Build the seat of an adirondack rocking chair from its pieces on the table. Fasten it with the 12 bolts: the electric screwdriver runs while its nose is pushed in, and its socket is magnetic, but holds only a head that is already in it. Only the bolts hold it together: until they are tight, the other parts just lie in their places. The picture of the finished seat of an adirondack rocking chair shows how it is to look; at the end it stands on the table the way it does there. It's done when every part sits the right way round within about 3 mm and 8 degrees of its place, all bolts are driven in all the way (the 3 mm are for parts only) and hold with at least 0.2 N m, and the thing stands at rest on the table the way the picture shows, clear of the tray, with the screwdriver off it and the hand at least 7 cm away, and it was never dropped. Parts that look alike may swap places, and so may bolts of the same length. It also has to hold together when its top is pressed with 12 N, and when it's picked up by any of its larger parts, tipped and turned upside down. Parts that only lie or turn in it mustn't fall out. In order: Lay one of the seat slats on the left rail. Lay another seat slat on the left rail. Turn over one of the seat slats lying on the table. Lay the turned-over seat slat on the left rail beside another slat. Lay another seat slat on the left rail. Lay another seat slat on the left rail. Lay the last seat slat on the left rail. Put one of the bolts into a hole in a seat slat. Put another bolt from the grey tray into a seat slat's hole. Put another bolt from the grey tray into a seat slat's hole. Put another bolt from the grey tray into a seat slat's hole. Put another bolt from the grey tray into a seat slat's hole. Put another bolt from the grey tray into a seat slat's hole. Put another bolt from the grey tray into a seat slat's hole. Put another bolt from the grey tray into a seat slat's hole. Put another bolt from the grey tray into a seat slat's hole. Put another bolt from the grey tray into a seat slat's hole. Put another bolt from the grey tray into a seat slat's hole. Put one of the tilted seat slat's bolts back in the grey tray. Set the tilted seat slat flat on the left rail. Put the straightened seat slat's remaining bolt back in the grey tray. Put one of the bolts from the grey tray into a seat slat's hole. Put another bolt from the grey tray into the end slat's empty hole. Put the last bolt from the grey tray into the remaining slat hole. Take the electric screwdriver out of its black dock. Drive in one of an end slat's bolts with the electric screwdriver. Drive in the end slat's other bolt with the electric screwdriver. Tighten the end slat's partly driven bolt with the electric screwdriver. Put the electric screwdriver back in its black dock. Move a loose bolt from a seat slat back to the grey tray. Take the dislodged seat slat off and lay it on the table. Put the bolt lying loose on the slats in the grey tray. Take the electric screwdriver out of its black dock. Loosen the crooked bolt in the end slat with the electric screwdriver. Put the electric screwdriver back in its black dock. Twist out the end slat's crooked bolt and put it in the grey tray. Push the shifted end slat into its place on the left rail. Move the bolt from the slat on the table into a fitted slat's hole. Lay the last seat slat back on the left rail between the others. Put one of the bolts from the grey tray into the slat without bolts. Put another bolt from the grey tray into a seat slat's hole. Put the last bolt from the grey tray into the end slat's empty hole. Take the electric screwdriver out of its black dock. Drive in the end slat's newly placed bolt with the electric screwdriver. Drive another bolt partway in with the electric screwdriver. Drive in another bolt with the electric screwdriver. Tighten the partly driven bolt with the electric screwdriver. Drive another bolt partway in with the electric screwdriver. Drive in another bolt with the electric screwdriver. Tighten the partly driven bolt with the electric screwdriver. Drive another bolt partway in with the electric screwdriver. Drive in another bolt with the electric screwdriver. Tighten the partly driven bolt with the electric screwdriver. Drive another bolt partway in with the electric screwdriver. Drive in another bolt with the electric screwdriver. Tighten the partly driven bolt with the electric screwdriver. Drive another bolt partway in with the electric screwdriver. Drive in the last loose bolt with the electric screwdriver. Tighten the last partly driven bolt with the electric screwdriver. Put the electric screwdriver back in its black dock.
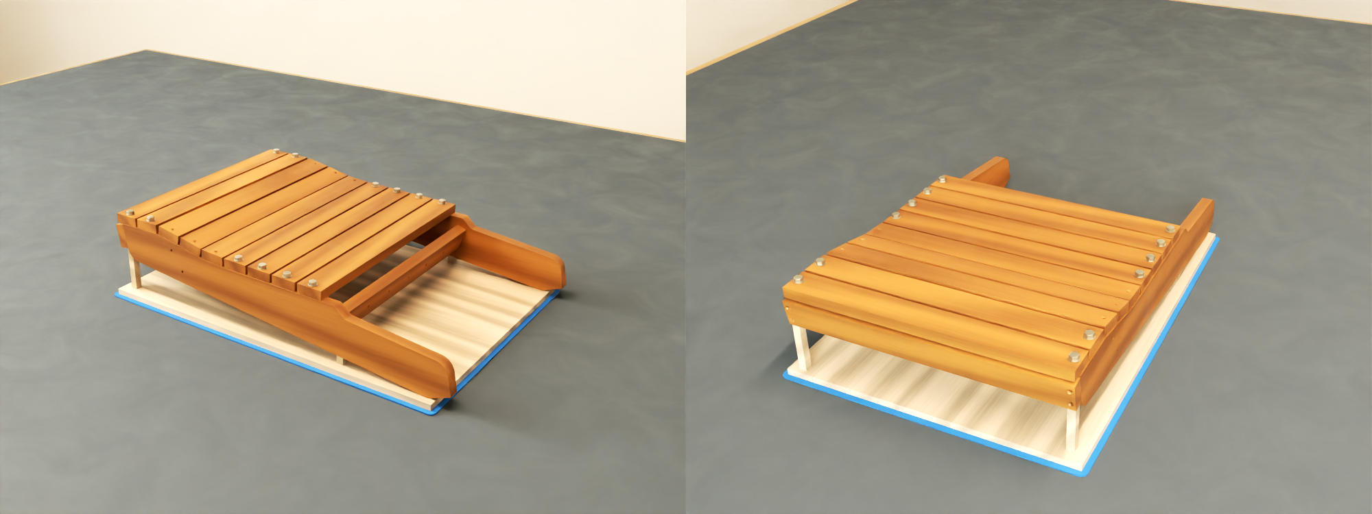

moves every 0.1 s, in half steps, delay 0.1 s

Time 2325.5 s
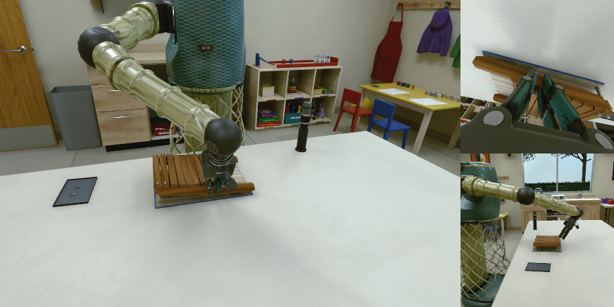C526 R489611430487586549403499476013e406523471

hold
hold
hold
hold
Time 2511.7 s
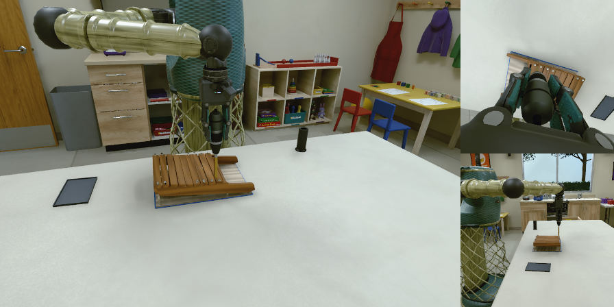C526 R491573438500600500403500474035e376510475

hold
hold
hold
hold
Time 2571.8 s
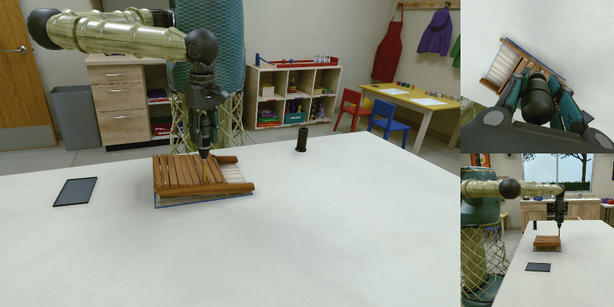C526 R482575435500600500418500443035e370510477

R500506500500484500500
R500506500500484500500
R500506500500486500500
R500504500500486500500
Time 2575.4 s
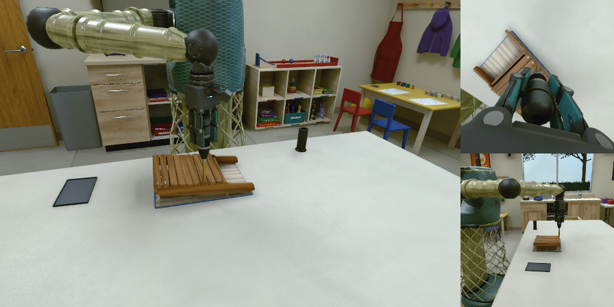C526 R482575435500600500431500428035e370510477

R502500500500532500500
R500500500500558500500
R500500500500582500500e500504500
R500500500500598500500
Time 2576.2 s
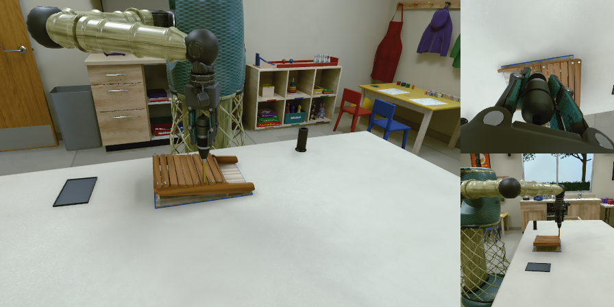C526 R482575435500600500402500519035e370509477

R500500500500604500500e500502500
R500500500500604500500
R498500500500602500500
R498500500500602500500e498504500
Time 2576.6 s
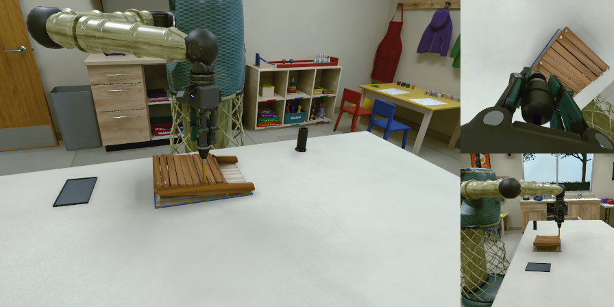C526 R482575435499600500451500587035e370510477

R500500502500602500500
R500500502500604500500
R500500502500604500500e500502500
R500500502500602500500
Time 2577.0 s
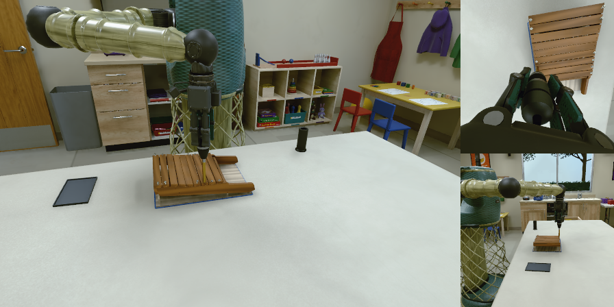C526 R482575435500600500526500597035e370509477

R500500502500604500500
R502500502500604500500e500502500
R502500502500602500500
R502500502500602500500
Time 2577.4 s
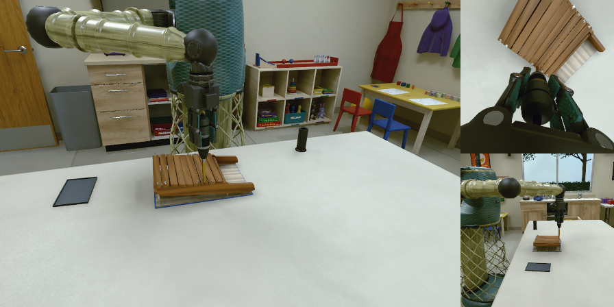C526 R482575435500600500586500551035e369509477

R500500502500604500500e500504500
R502500502500592500500
R502500500500572500500
R500500500500544500500
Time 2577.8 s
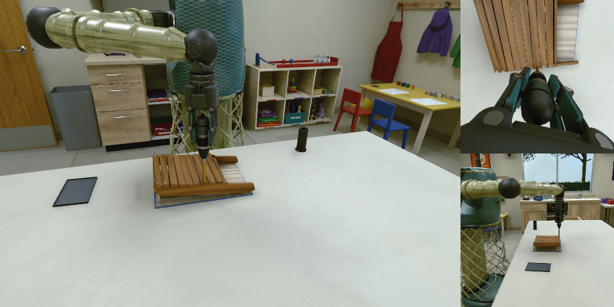C526 R482575436500600500599500483035e369510477

R500500502500520500500
hold
hold
hold
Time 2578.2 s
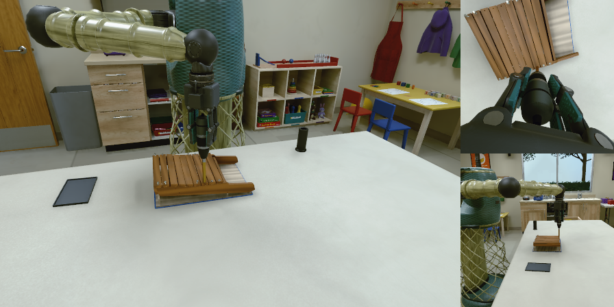C526 R482575436500600500595500469035e369509478

hold
hold
hold
hold
hold
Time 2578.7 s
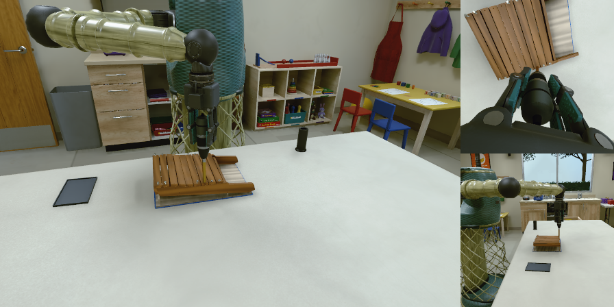C526 R482575436500600500595500469035e369509478

hold
hold
hold
hold
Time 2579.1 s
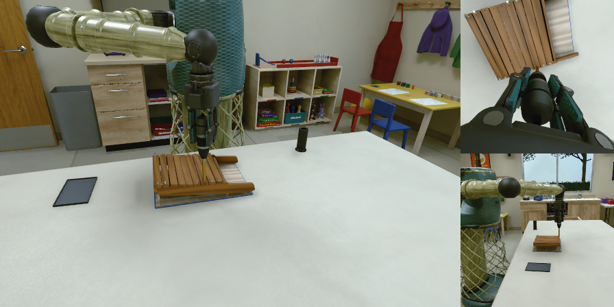C526 R482575436500600500595500469035e369509478

hold
hold
hold
R502498500500496500500
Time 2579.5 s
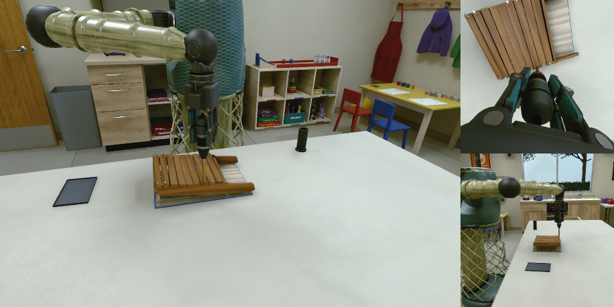C526 R482575436500600500595500469035e369509478

R502496500500494500500
R502492500
R500488500
R500486502
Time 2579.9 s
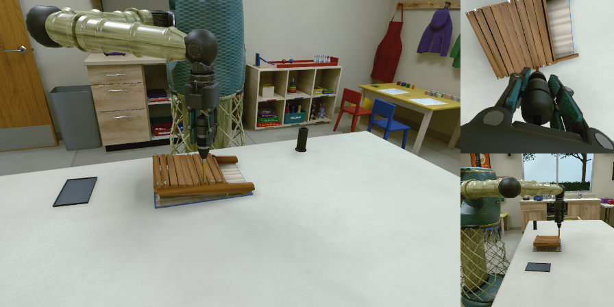C526 R482575436500600500596500472035e370509477

R500490502500500500500
hold
hold
hold
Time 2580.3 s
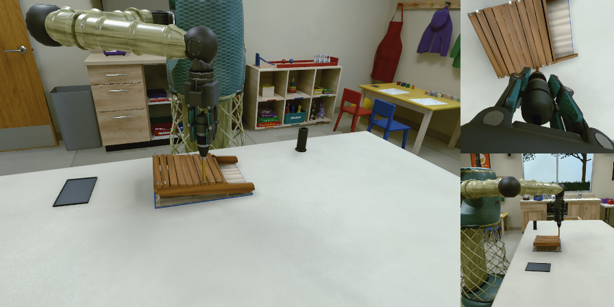C526 R482574436500600500596500472035e369508478

hold
R500496500500484500500
R500496500500464500500
R500498500500438500500
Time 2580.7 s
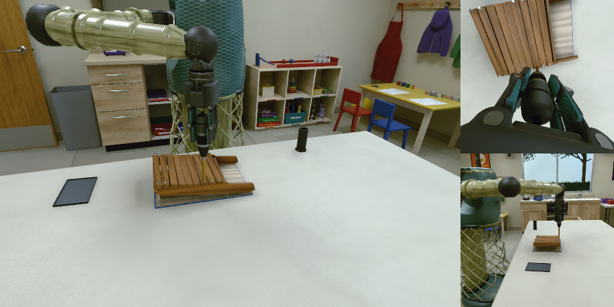C526 R482574436500600500598500480035e369508477

R500498500500414500500e500506500
R500496500500402500500
R500496500500400500500
R500496500500398500500e500502500
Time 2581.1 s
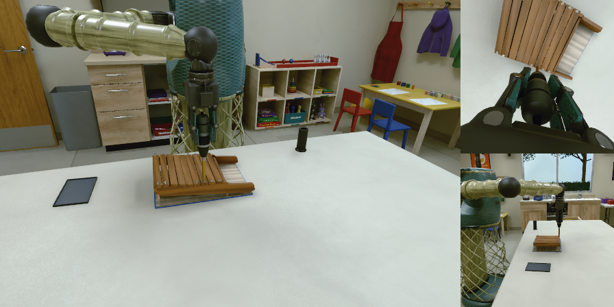C526 R482574435500600500594500534035e369509478

R500498500502400500500
R500498500502400500500
R502498498500398500500e500502500
R502498500500398500500
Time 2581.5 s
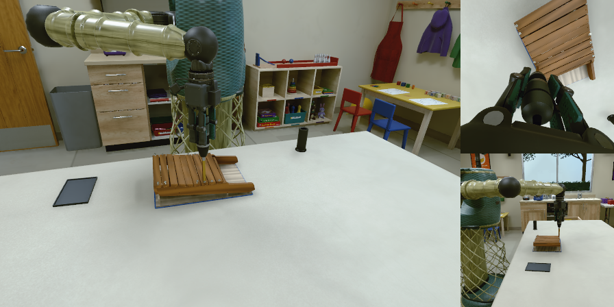C526 R482574435500600500536500593035e369509478

R502498500500400500500
R502496500500398500500e500502500
R502496500500398500500
R502498502500400500500
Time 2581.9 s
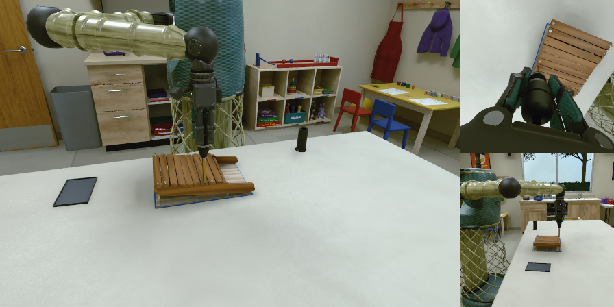C526 R482574435499600500470500596035e370509477

R502498502500400500500
R502496502500398500500e500504500
R502496500500398500500
R500498500502398500500
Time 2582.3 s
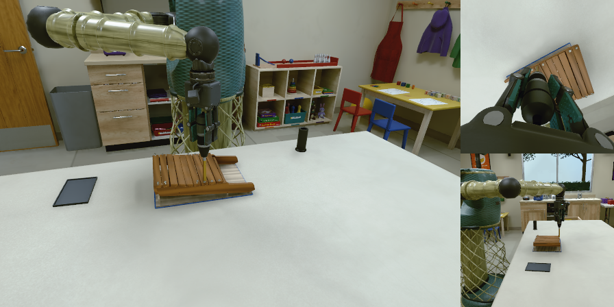C526 R482574435500600500409500541035e370509477

R500496502502400500500
R502496502500398500500e500504500
R502496502498400500500
R500498502500414500500
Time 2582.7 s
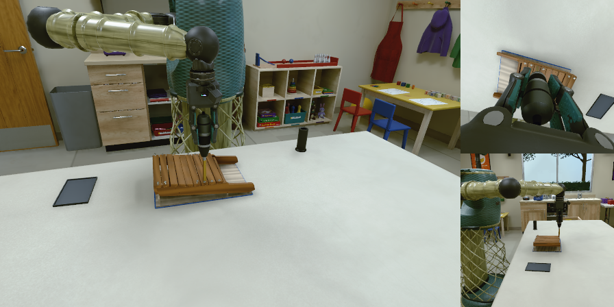C526 R482574435500600500403500476035e370510477

R500496502500436500500
R502498502500460500500
R502500500500484500500
R500502500
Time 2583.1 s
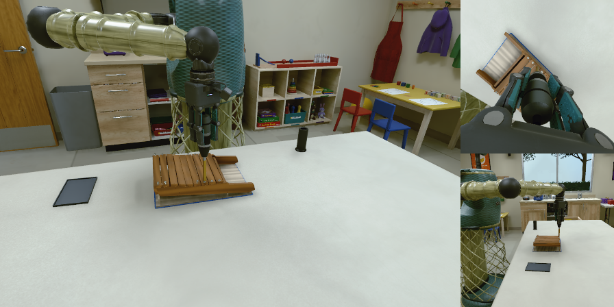C526 R483574435500600500427500431035e370510477

R500504500
R498502502
R498498504
R498496502
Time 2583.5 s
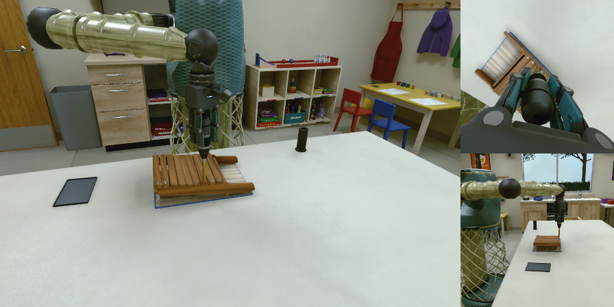C526 R482575435500600500427500431035e370510477

R498496498
R500496498
R502496498
R504496500
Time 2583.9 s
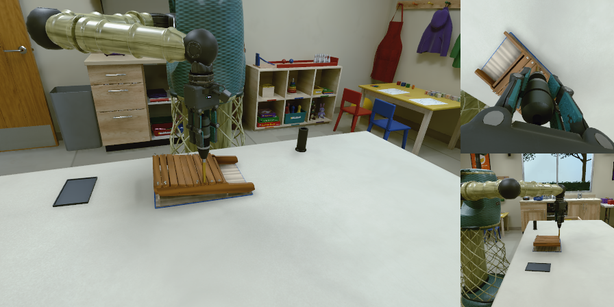C526 R482575435500600500427500431035e369510478

R504496500
R504496502
R502496504
hold
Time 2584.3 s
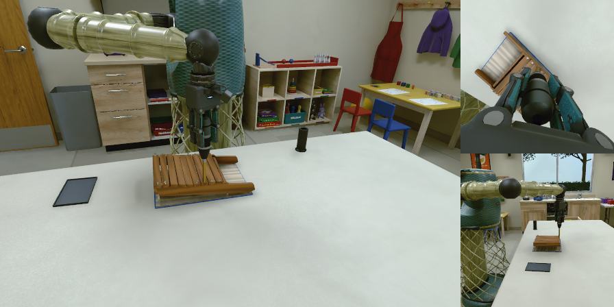C526 R483575435499600500427500431035e370510477

R498498504
R498498502
R498498500
R500498498
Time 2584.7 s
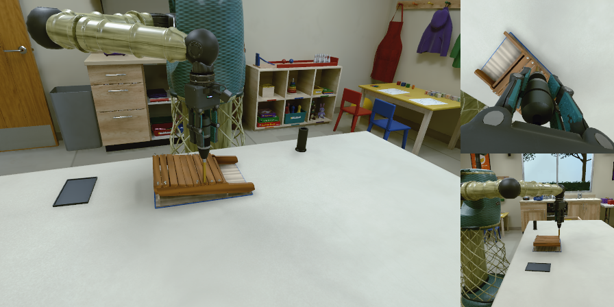C526 R482575435500600499427500431035e370510477

R502498500
hold
R502500502
R500500500500514500500e498508500
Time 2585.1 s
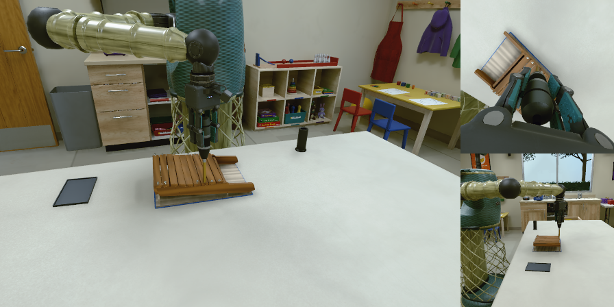C526 R482575435500600500427500431035e370510477

R500500500500536500500
R500500500500564500500
R500500500500586500500e500502500
R500500500500598500500
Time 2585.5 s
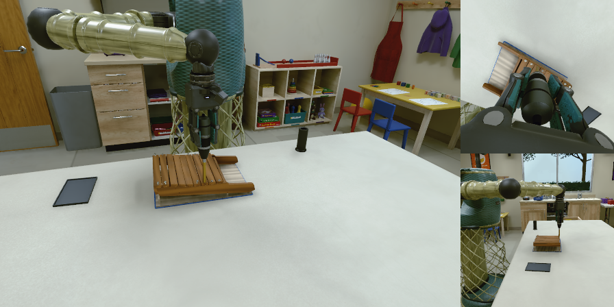C526 R482575435500600500408500460035e370510477

R500500500500602500500e498504500
R500500500500602500500
R500500500500602500500
R500500502500602500500e498502500
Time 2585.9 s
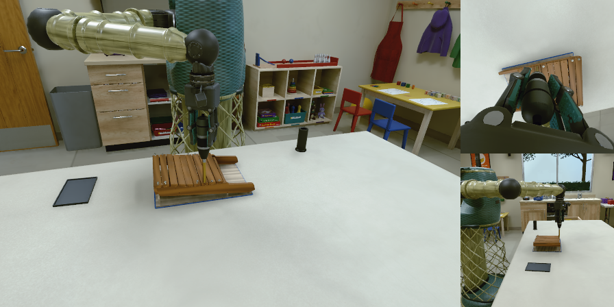C526 R482575435500600500403500525035e370511477

R500500500500602500500
R500500500500602500500
R500500502500600500500e498504500
R500500502500602500500
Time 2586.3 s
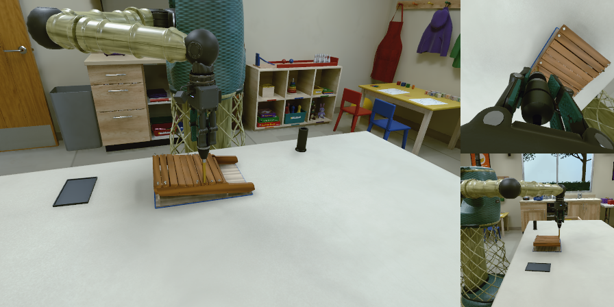C526 R482575435499600500456500590035e370510477

R500500500500602500500
R500500502500602500500e498502500
R500500502500602500500
R500500502500602500500
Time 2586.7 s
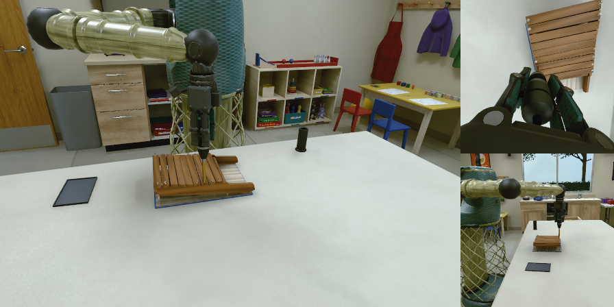C526 R482575435499600500521500598035e370510477

R500500502500602500500e498502500
R500500502500602500500
R500500502500604500500
R500500502500602500500e500502500
